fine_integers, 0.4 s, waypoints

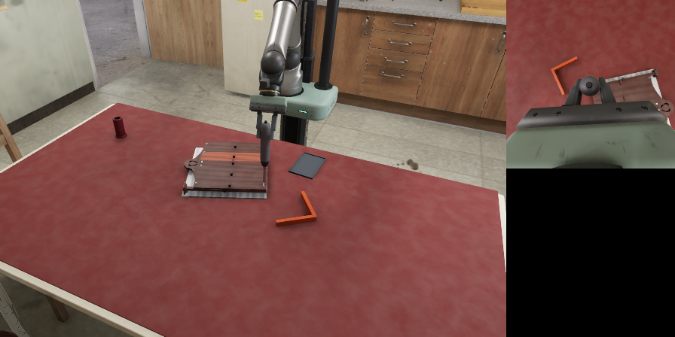R 716 159 995, 56 13 -82, 23 -97 0, 31. Base. Camera 1690 539 1616, -75 -32 -58, -40 92 0
71557,15894,99456,-29106,-3337,-9216,3080,0,0,0

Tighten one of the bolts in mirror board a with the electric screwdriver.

71727,15844,99420,-29067,-3232,-9328,25,3,19,0
